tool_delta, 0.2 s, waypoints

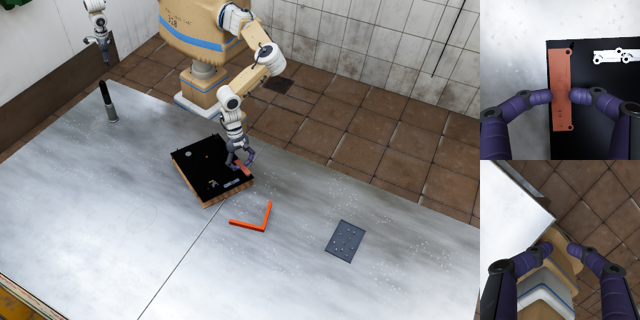R -651 1173 1675, -6 100 3, -18 -4 98, 16, tips 0 -16 146, 0 16 147. L 7 1221 1034, 19 93 -30, -85 0 -52, 17, tips 0 18 130, 0 -16 130. Base. Camera 1270, 0 75 66, 100 0 0

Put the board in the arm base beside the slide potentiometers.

R500500500500500500501t500500500i500500500 L499500501500496501485t500496498i500508496 B500500500
